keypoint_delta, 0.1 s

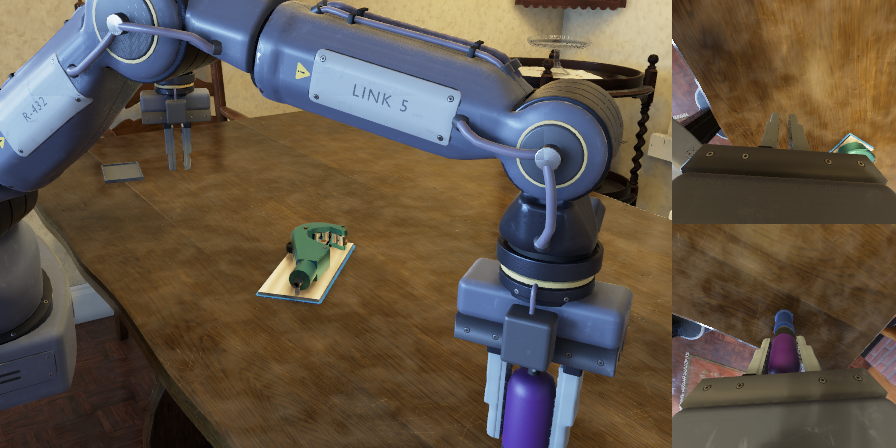R 147 353 477, 1 100 1, 89 0 -46, 35. L -262 387 1247, 0 100 0, 98 0 22, 13. Base. Camera 511, 0 37 93, 100 -1 0

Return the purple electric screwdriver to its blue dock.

R500500500480500509517501490 L500500500500500500500500500 B500500500
